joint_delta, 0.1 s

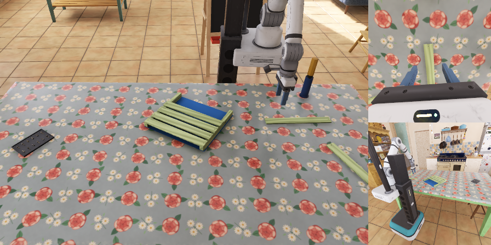R joints 89 34 111 0 36 -97, 63 -500 896, 0 0 -100, -13 99 0, 64. Torso joints 518. Base. Camera -273 -1639 1672, -7 77 -64, 100 9 0

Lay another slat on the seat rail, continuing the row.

R498506500500494503500 B500500500
